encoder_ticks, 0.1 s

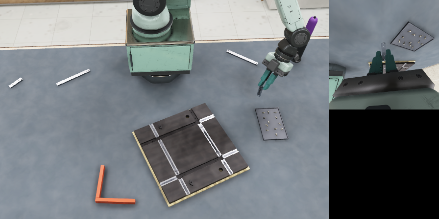R joints -85 59 -14 91 -13 50 138, 198 402 91, 28 -37 -88, 79 61 0, 13. Camera 1001 -31 1071, -58 3 -81, 5 100 0
1085,2714,1892,3079,1904,2616,3615,13

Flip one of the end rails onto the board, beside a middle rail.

1044,2792,1860,3003,1883,2703,3651,11
